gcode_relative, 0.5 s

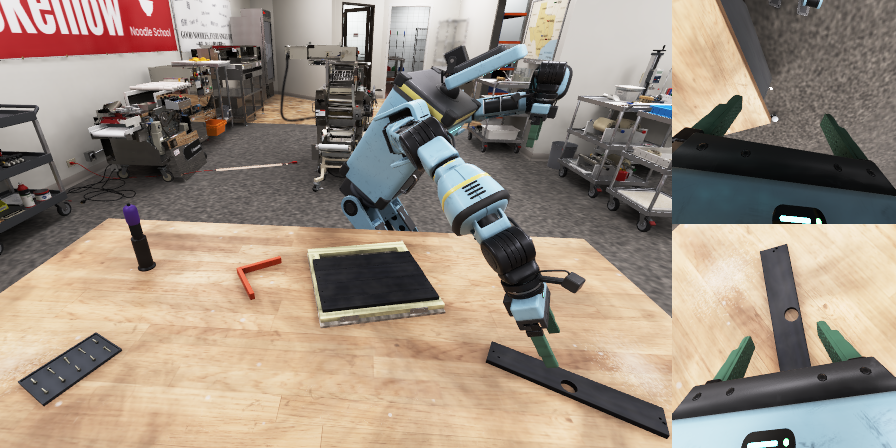R 608 -672 85, 56 3 -83, 5 -100 0, 88. L 430 41 306, 0 0 -100, 0 100 0, 110. Base. Camera 526 -1303 594, -49 73 -47, 83 56 1

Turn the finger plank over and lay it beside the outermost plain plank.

T1 G91 G1 X10.9 Y-1.4 Z-4.0 A0.3 B-0.4 C-0.8 S87.9
